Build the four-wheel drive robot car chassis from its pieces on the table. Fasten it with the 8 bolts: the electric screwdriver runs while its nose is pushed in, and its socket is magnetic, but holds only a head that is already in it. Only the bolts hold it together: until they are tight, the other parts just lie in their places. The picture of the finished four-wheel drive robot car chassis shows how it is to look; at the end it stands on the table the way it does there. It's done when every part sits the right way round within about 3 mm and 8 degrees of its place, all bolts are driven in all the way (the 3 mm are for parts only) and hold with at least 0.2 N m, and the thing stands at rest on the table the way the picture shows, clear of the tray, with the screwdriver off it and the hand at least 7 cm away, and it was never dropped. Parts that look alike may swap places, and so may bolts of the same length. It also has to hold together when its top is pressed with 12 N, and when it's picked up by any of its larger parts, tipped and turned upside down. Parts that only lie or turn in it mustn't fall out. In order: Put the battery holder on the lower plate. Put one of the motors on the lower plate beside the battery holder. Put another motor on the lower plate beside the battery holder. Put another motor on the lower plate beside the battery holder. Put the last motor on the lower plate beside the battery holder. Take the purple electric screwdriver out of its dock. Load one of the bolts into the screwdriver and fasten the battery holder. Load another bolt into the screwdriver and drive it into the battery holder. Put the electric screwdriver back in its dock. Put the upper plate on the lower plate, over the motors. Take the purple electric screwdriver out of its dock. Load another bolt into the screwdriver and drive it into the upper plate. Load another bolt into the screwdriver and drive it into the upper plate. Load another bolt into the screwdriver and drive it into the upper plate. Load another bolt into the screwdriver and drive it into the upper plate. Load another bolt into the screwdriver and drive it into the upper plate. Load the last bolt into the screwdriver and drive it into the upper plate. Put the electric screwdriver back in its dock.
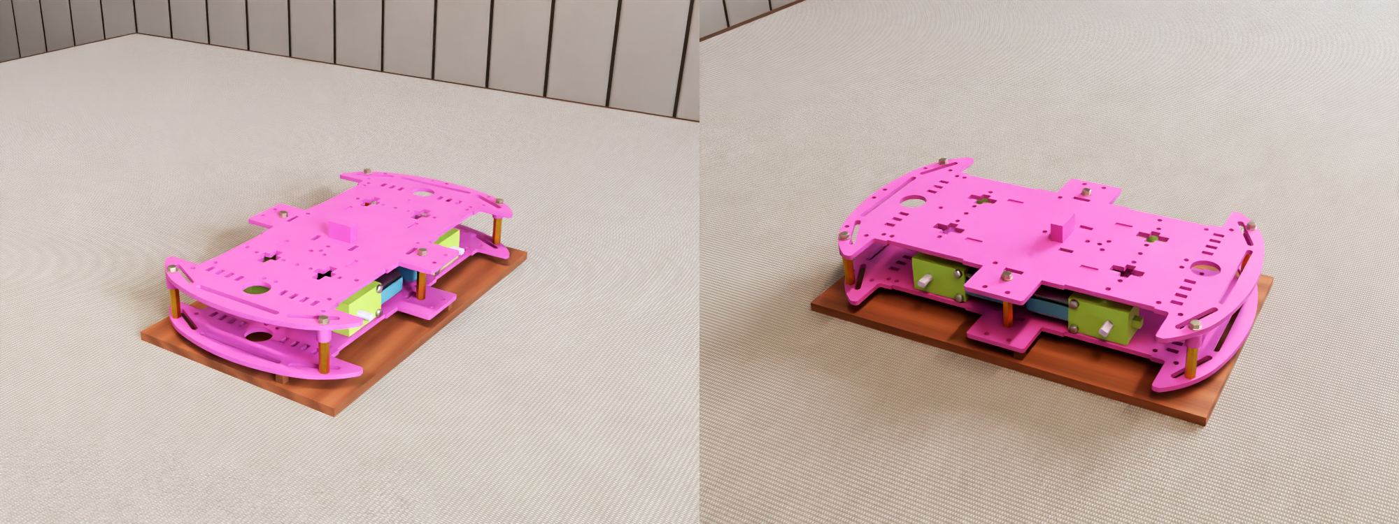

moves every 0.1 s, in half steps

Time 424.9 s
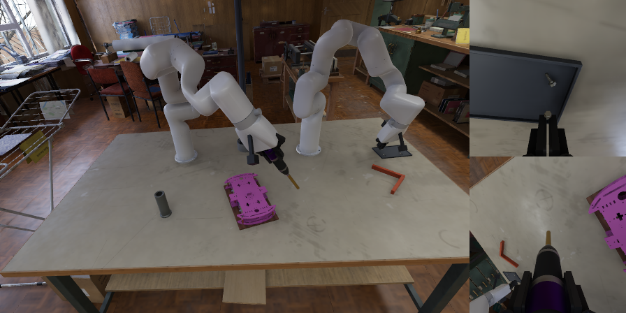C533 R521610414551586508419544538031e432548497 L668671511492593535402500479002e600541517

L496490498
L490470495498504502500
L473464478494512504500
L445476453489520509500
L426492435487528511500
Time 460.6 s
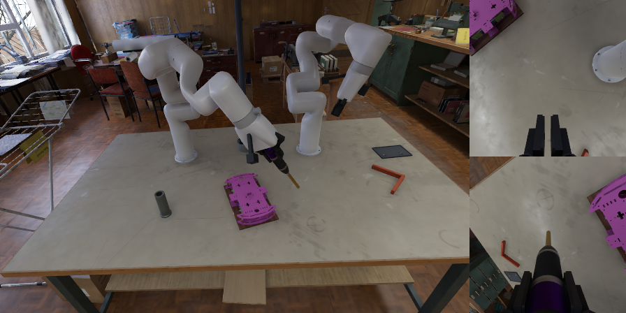C533 R521609414551586507420545538031e430547497 L592602473467594504539509592006e588554572

L602508535493510482500
L601502536493510482500e489512515
L603500535493508482500
L607500537493508482500
L608504535493508482500
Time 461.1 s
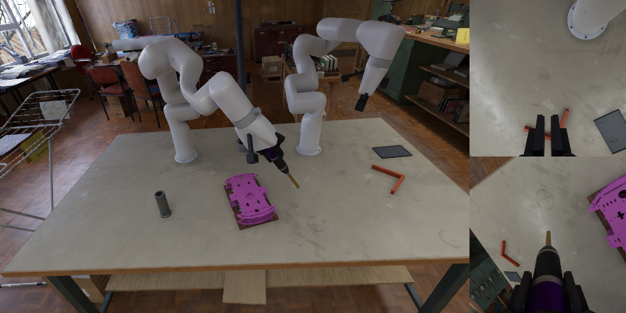C533 R521609414551586507420545538031e430547497 L616603482480598500546510588006e586559577

L610506533493510482500
L608508529493510482500
L610508529493508482500
L606510533493508480500e498504504
L601518536493508480500
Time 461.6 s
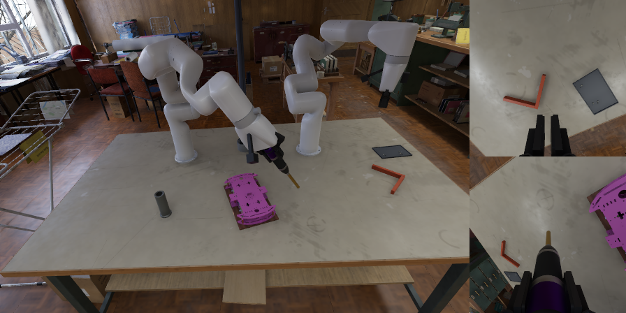C533 R521609414551586507420545538031e430547497 L644606490493600494554508584006e587560579

L598532534491510481500
L590552528491510481500
L572576523491510481500
L551594519491508481500
L529606512493508482500
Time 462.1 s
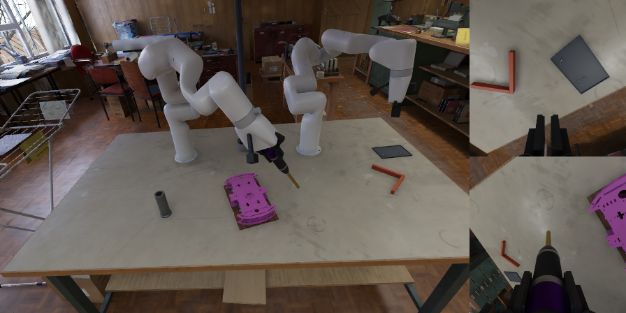C533 R521609414551586507420545538031e430547498 L664621497508599486562506578006e587566584

L516610507493508484500
L512610501493508484500
L516610503491508483500
L516608503493508482500
L516604507493506484500
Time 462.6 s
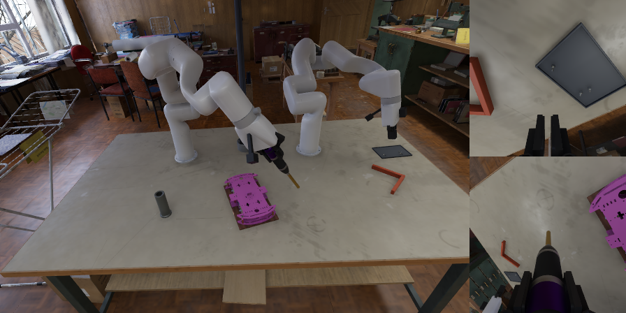C533 R521609414551586507420545538031e430547498 L669650498519596479568502574006e587568586

L512594503493506486500
L508586503493506488500e544496491
L504570502
L502548502
L500526502
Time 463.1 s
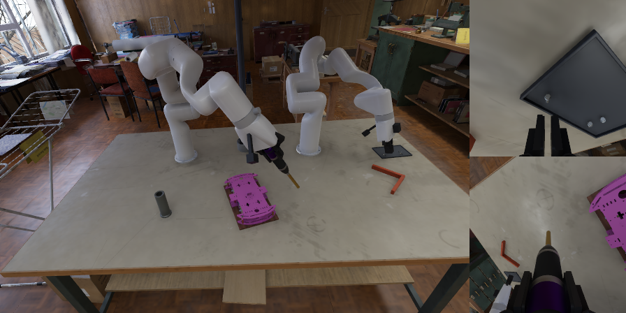C533 R521609414551586507420545538031e430547498 L671670499525593475571500571006e597567583

hold
hold
hold
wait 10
L500506500500504500500
L498516498500512500500
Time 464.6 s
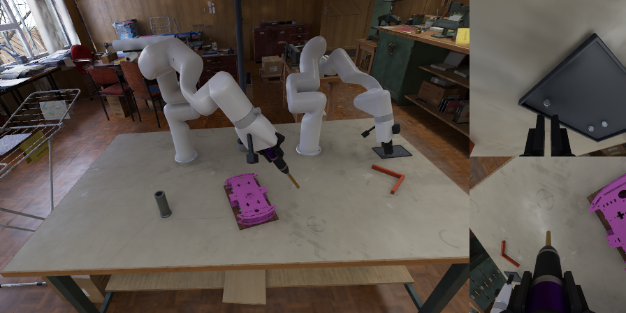C533 R521609414551586507420545538031e430547497 L671672499525593474572500569006e598567583

L498518498500512500500
L498514498
L500508500
L500506500
L500506498
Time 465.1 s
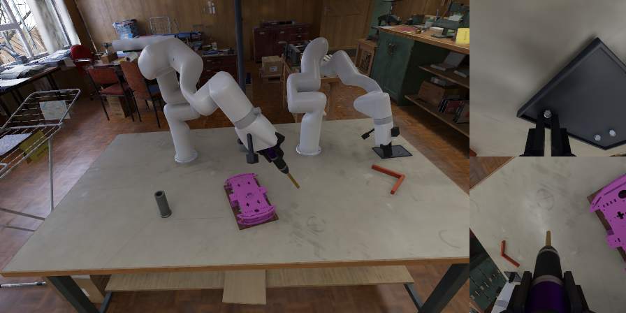C533 R521609414551586507420545538031e430547497 L671675499524593473575500566006e600569584

hold
hold
L500506500
L500506500500500500494
hold
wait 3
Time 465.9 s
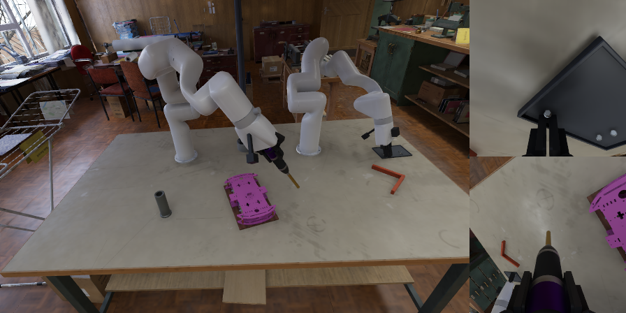C533 R521609414551586507420545538031e430547497 L671675498524593473575500566002e601569584

hold
hold
L500500502
L500492502
L500484500
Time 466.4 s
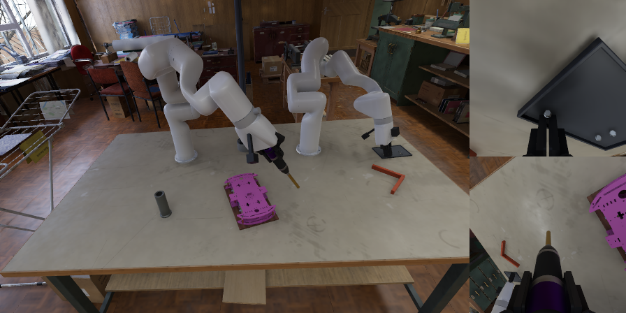C533 R521609414551586507419545538031e430547497 L671675498524593473575500566002e600569584

L500478498
L500484498
hold
hold
hold
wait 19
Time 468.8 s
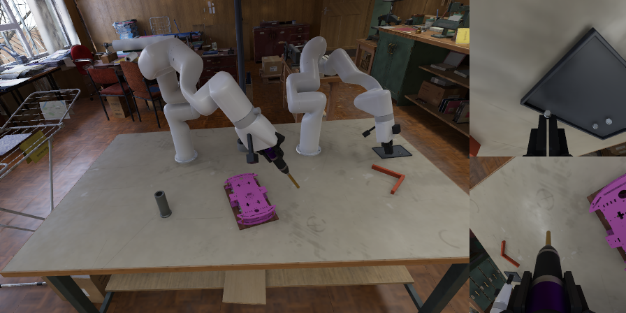C533 R521609414551586507420545538031e430547497 L671671498524593473575500566002e598568583

L496488498500500502500
L492468495502498504500
L475456482508494507500
L450456465517488515500
L427462451522482523500
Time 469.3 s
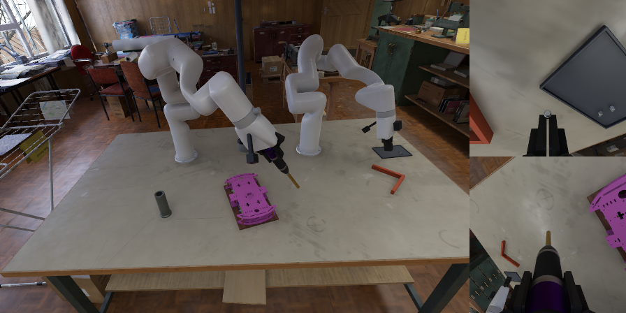C533 R521609414551586507419545538031e430547497 L665664494519596480572500569002e594563581

L420464443524480525500
L414466437524480527500
L414468437524478525500
L418472443522478523500
L416474445520480523500e543476445
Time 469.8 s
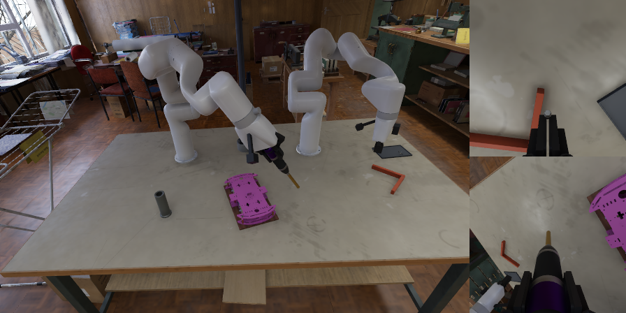C533 R521609414551586507419545538031e430547497 L644655479501600502557498582002e602554568

L423476449515482521500
L435482456513484515500
L450488463509486511500
L456490469507488510500
L454492467507488510500
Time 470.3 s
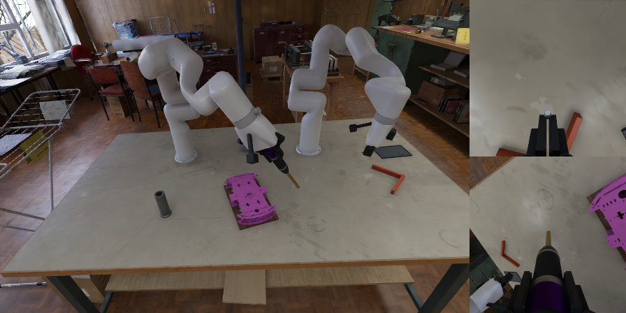C533 R521609414551586507419545538031e430547497 L627651468487599511545496589002e608550557

L439492456509484511500
L426492445509480513500
L418490437507478514500
L420490441507478514500
L431492450505482512500
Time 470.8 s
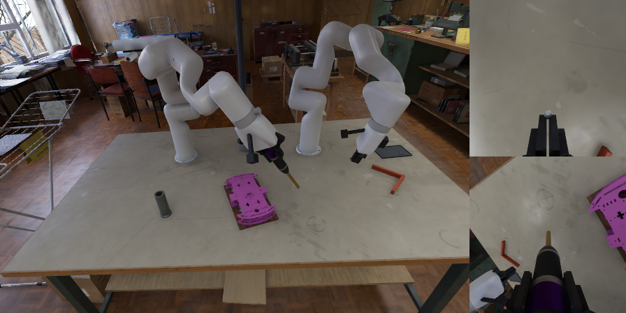C533 R521609414551586507419545538031e430547497 L608648454474595516530492595002e608544540

L445494461503486508500
L456496469500488506500
L454498469500488506500
L441502460501484508500
L429506449499482508500
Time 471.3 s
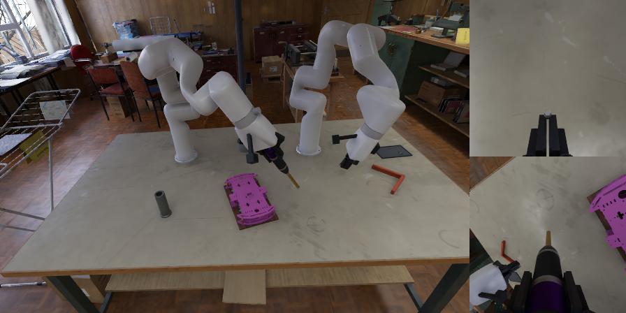C533 R521609414551586507420545538031e430547497 L594647445466593514518492598002e604542531

L422508439497478508500
L416510435495478508500
L414512437493478509500
L414516439491478509500
L420518443489478509500
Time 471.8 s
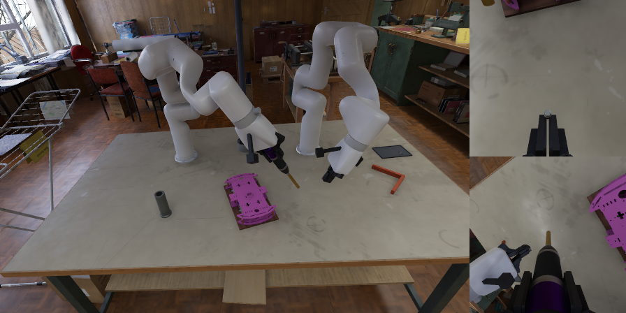C533 R521609414551586507419545538031e430547497 L574650430459591505502495600002e591540517

L416516447488480507500
L419512455490484505500
L428504469494490502500
L445498482
L465494490
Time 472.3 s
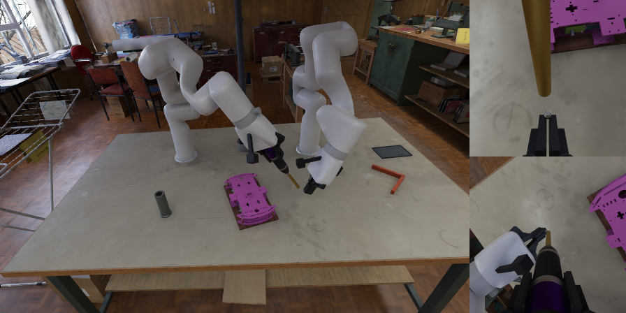C533 R521609414551586507419545538031e430547497 L552652419455589493488502599002e576541511

hold
hold
hold
hold
L500500500
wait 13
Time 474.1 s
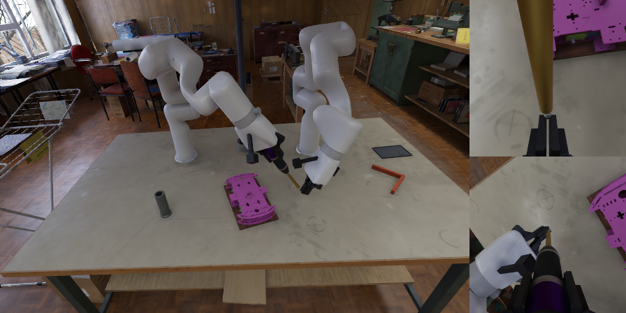C533 R521609414551586507419545538031e430547497 L550652418455589493488502599002e576541511

L498492500502500500500
L496484500504498502500
L494478498504498502500
L494480500506498500500
L494484498
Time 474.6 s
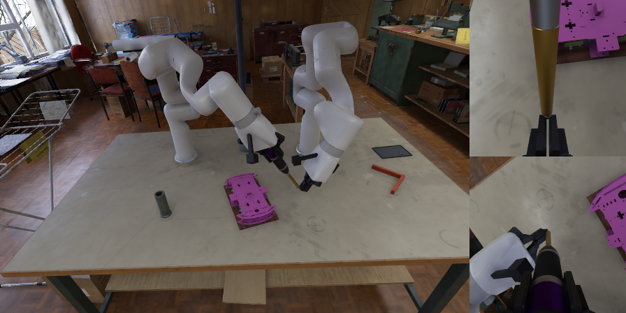C533 R521609414551586507420545538031e430547497 L549648418455589495487498599002e578540512

L496490498
hold
hold
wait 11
L500498498
L500502496
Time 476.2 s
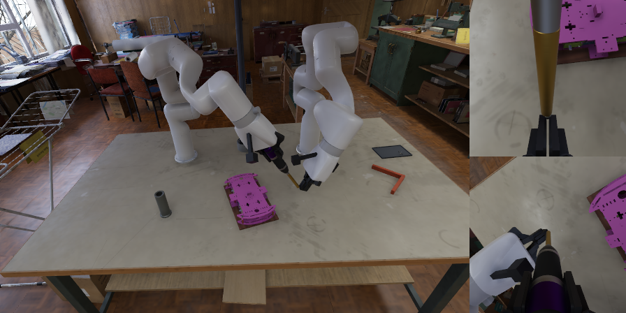C533 R521609414551586507420545538031e430547497 L549647418455589496486498599002e579540512

hold
hold
R502500502506510500500
R500500500518530503500 L498498500
R500500498528546504500
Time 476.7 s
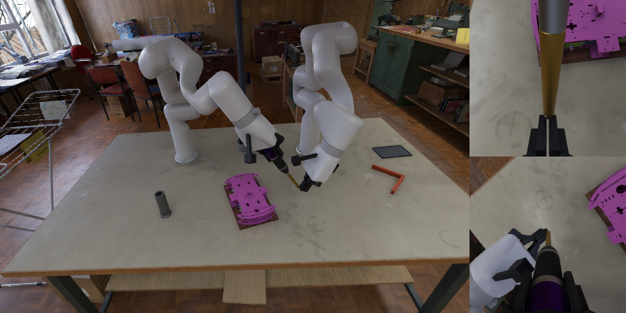C533 R521609414551586506424542549031e430547498 L549648418455589496487498599002e577540512

R502500498530550504500
R502500500532552504500
R500500500532552504500 L500498502
R500500500532554504500
R502500500530554504500 L500500502
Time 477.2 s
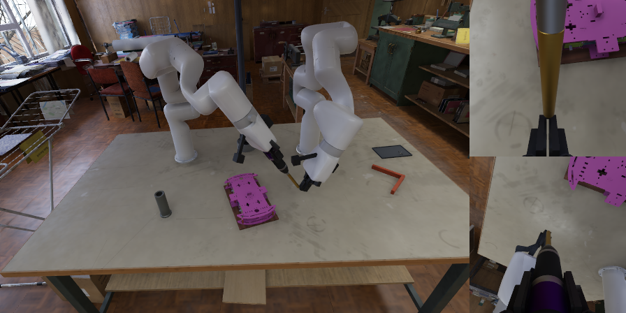C533 R521609414552585507456519588031e431547498 L549648418455589496487498599002e578540512

R502500500530552506500 L500500502
R500498500530550504500
R500498500522536503500
R500498500506510500500 L500498500
R502498500494490498500 L500498500
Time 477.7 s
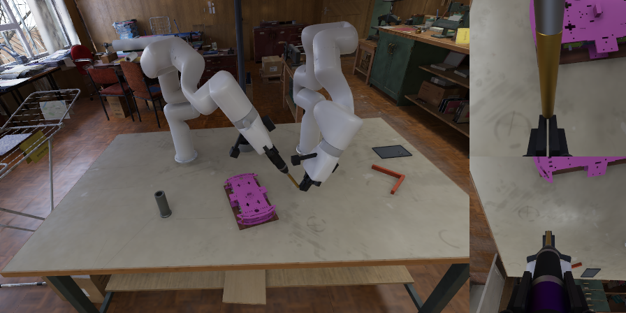C533 R521609414551586507488499599031e432547498 L549648418455589496487498599002e578540512

R500498498490484499500 L498496500
R502500498494488498500
R500500500496494498500
hold
R502500500 L500498500
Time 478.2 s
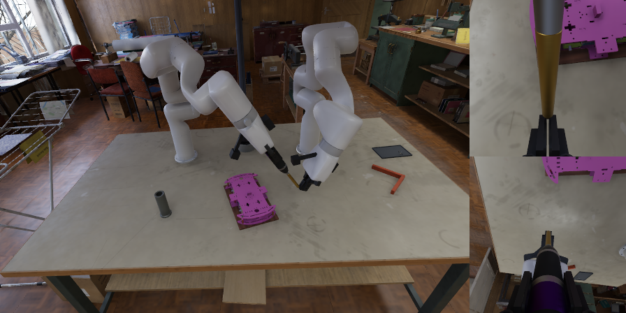C533 R521609414551586507479504598031e432547498 L549647418455589496486498599002e579540512

hold
hold
hold
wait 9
L500500500
R502500500490484499500
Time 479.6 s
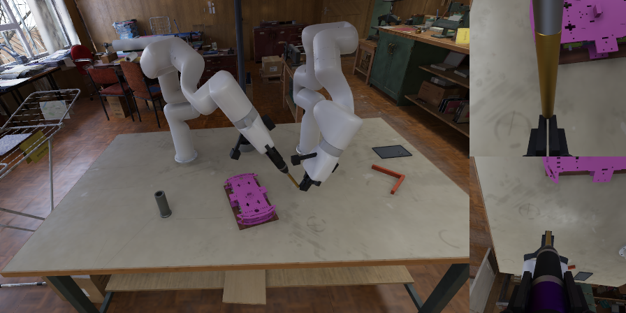C533 R521609414551586507478505597031e432547498 L549648418455589495487498599002e579540512

R502500500476462496500 L500502500
R500498500470450494500
R500498498468448494500 L500500498
R500498498468448494500
R500500500468448494500 L500500498
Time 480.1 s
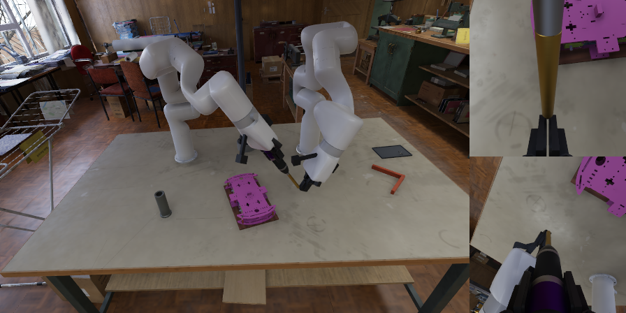C533 R521609414551586507439531573031e431547498 L549648418455589495487498599002e578540512

R498500500470448494500 L500500498
R500500500468448496500 L502500498
R500498500470448496500
R500496500472452496500
R498496498486474497500 L502498500
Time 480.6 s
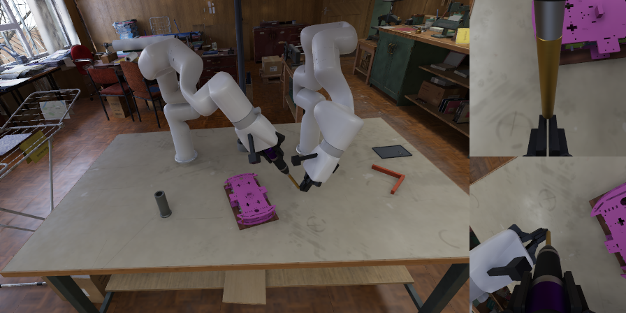C533 R521609414552585507418547532031e430547497 L549648417455589495487498599002e577540512

R500498500502502500500
R498498500508516501500 L500498502
R498498498508516501500
R498498498506508502500 L498500500
R500498498502504502500
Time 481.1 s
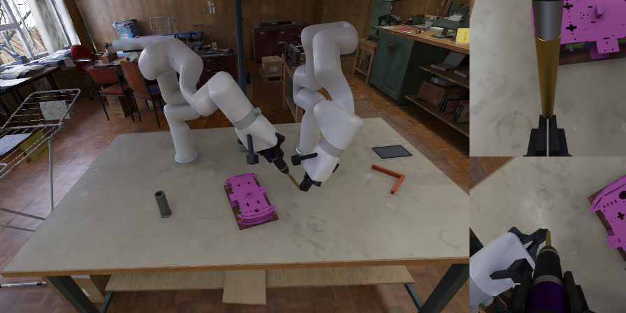C533 R521609414552585507419545538031e430548497 L549647417455589495487498599001e578540512

hold
R500498500
hold
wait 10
L498498500
L498496500
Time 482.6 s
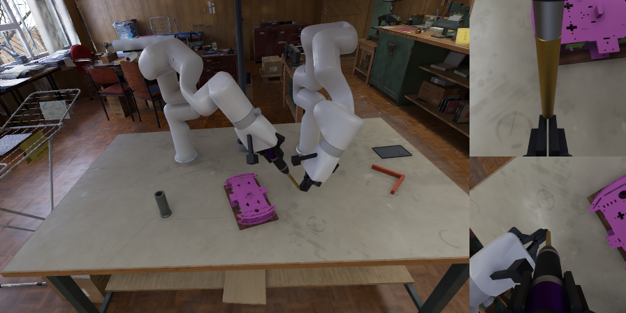C533 R521609414552585507420545539031e430547497 L549647417455589495486498599001e578540512

hold
L498500500500500502514
L498500500500500502507
R500500500498500500500
hold
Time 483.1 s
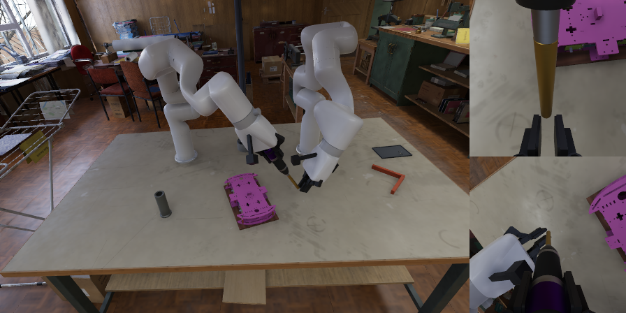C533 R521610414551586507420545539031e430547497 L548647417454589495486498599013e578540512

R498492502 L502496500
R494486502 L508484499
R490476501 L512476501
R488474497 L514474501
R488478497 L510480503500500498500e541498513
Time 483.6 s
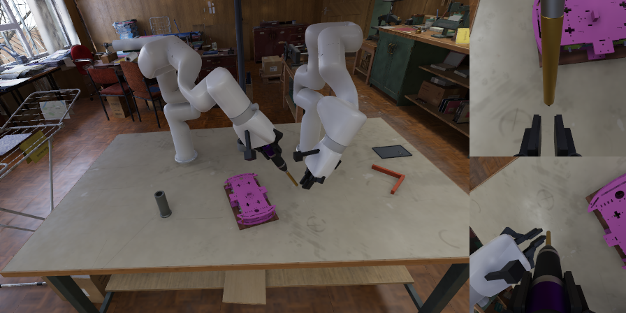C533 R520606414551586506419545538031e429547499 L550643418454589495486498599013e583540514

L506488500
L502498502500500500500
L500500500
R500498498
hold
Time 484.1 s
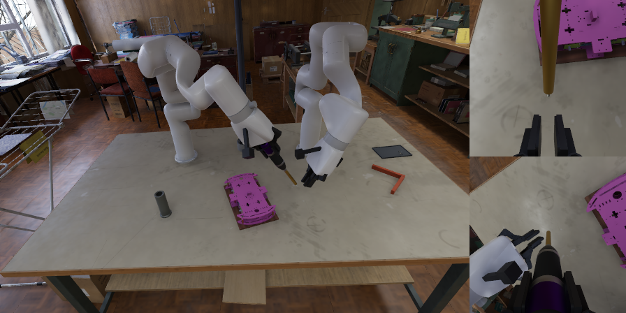C533 R519605414551586507419545538031e429546499 L551642418455589495486498599013e587540515

hold
hold
hold
hold
hold
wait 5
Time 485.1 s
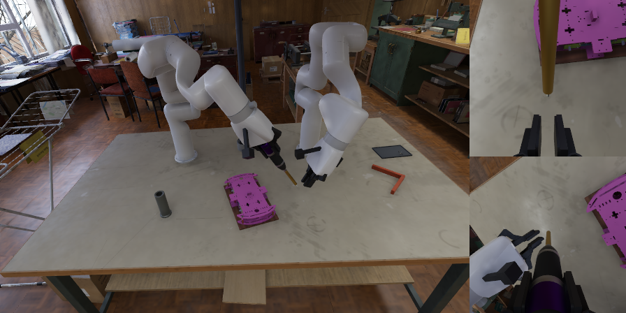C533 R519605414551586507419545538031e429546499 L551642418455589495486499599013e587540515

hold
hold
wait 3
L498500502500500500487
R502504500499500510500 L485504509494502506500
R504512500497500522500 L467506520487506513500
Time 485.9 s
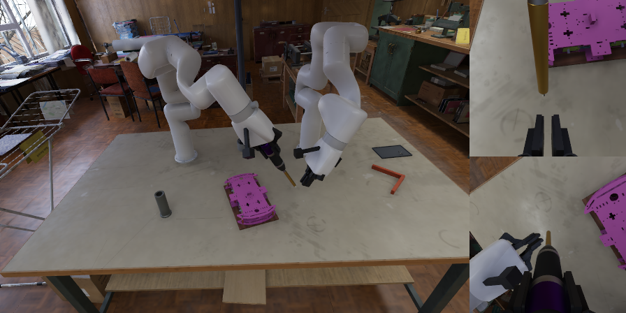C533 R519605413547588506417541538031e430547498 L549642419452587493487501599003e588540516

R506516502496500532500 L448510533479512519500
R502516498494500536500 L432512540473516524500
R502516498494500536500 L437514542475514522500
R504518500494500538500 L446512538481512517500
R504526500494500538500 L456510529489510513500
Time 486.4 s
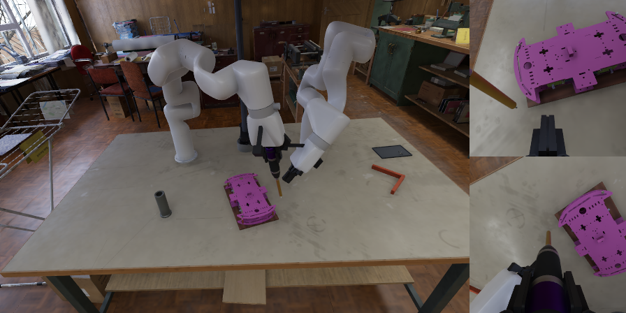C533 R520610413516599502408514537031e438552492 L534645429436575485498518598000e603542518

R502532500494498534500 L462508525495508508500
R498540498496500524500 L458508525496510506500e517508481
R500540500 L452514531498512506500
R498528500 L452514531500512506500
L463512524502508502500
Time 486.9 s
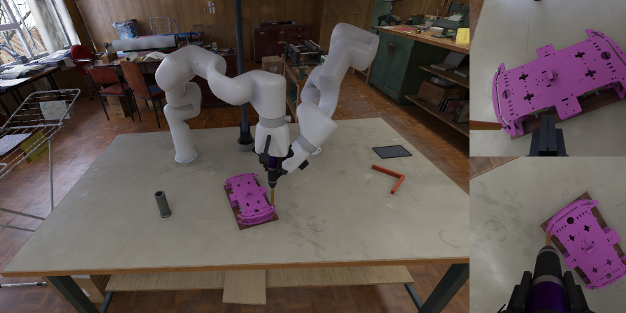C533 R520620413502600500407502537031e444556490 L523648436431571490506520598000e607544512

L463510524504508500500
L458512531508510499500
R500500500 L444516540516512497500
L433518548524516494500
L437530546524514494500
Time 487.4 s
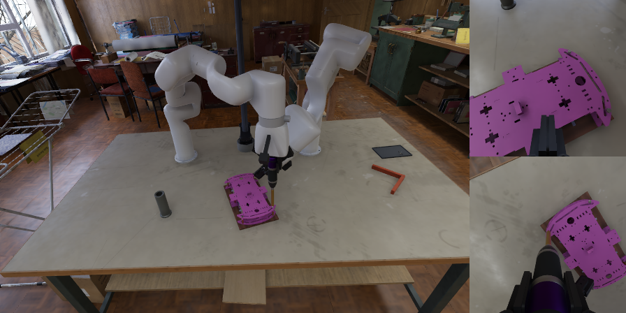C533 R520619413502600500407502537031e444556490 L508652446433573508518506598000e596542507

L458542531520508495500
L477546518512506495500
R500498500 L492540505
L500526502
hold
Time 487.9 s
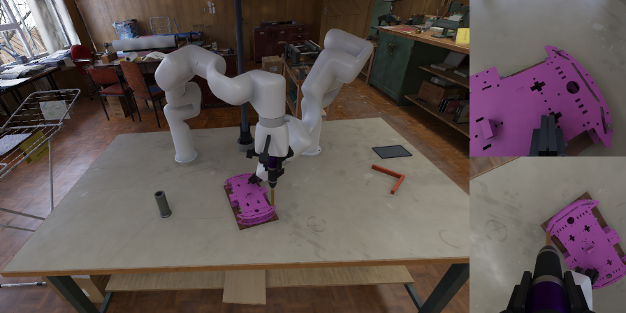C533 R520619413502600499407502537031e444556490 L504662449435574515521498598000e594546495

hold
hold
hold
hold
hold
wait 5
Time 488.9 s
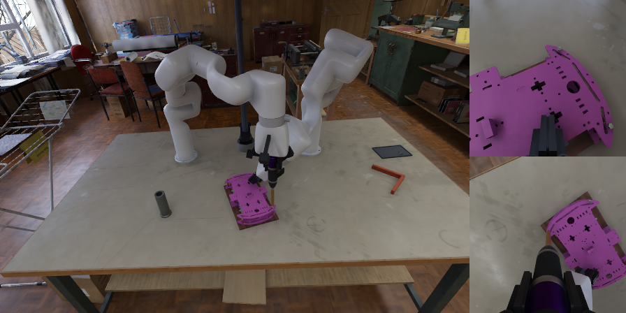C533 R520619413502600500407502537031e444556490 L504662449435574515521499598000e594546495

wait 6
R502502500
R502508500
R502512502
R502508500
R500502500
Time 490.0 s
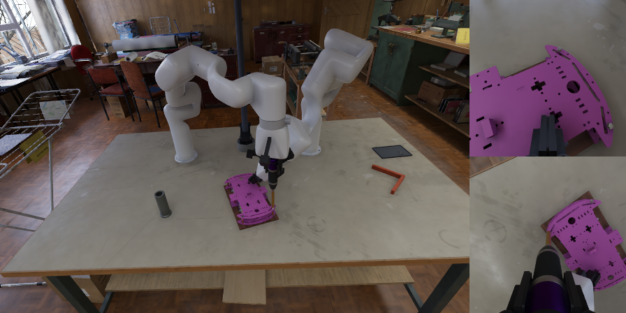C533 R520621413502600500407502537031e444556489 L504662449435574515521499598000e594546495

R500500500
R500500500
hold
hold
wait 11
R500500500
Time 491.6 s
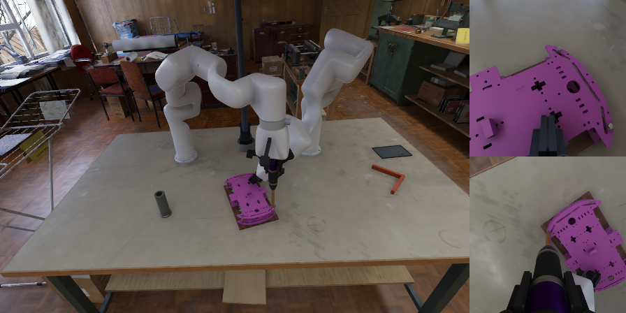C533 R520622413502600500407502537031e444556489 L504662449435574515521499598000e594546495

R500504500
R500506500
R500506500
R500506500
R500508500
R500510500
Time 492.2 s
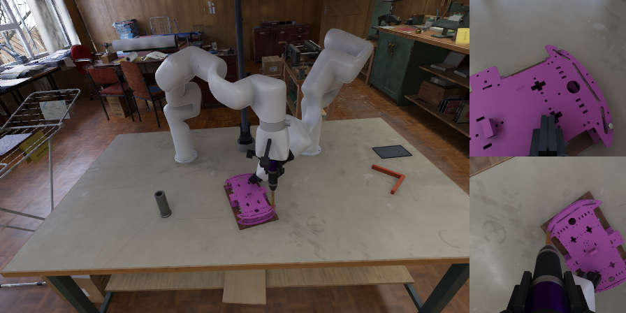C533 R520623413502600500407502537031e444557489 L504662449435574515521499598000e594546495

hold
R500510500
R500512500
hold
hold
R500512500
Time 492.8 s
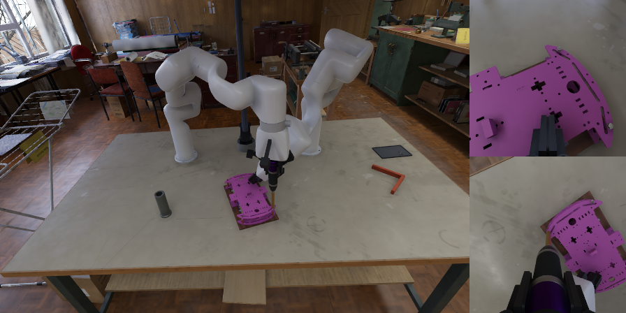C533 R520623413502600500407502537031e445557489 L504662449435574515521499598000e594546495

hold
hold
hold
R500512500
hold
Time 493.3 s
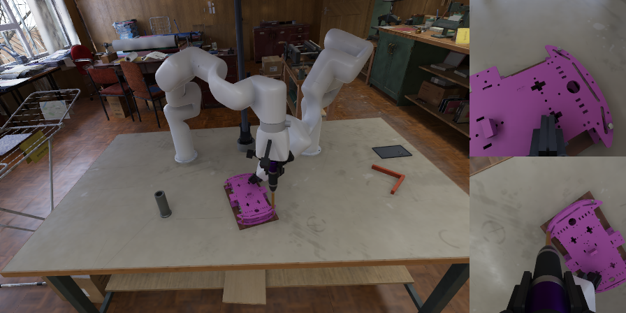C533 R520623413501600500407501537031e445557489 L504662449435574515521499598000e594546495

hold
R500512500
hold
hold
R500512500
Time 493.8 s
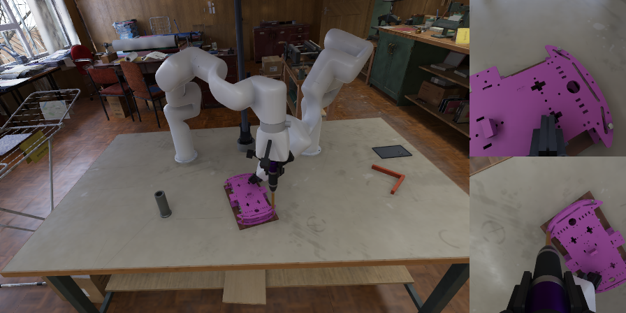C533 R520624413501600500407501537031e445557489 L504662449435574515521499598000e594546495

hold
R500512500
hold
R500512500
hold
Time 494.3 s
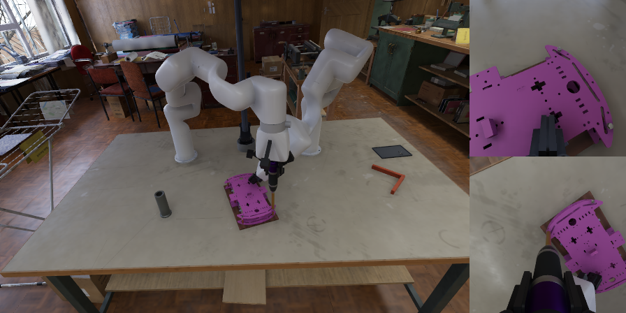C533 R520624413501600500407501537031e445557489 L504662449435574515521499598000e594546495

R500512500
hold
R500514500
hold
R500512500
